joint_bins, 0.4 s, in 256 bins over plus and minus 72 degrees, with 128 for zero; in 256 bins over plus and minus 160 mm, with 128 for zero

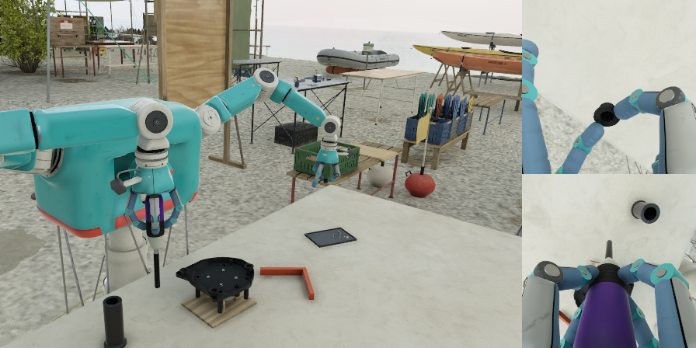R joints 99 67 -73 115 -71 91 108, 399 -208 287, 2 0 -100, -80 60 -1, 28, tips 0 -22 120, 20 0 119, 0 19 119, -21 0 120. L joints 32 113 -67 83 -60 60 -25, 276 709 119, 0 0 -100, 100 0 0, 19, tips 0 16 110, 82 0 118, 0 -16 111, -85 0 117. Torso joints 405. Base. Camera 1049 -732 675, -57 76 -32, 79 61 5

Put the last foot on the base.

128 128 128 128 128 128 128 26 128 128 128 128 128 128 128 128 128 128 128 128 129 135 136 160 116 124 159 8 128 128 128 128 128 128 128 128 128 128 128 128 128 128 128 128
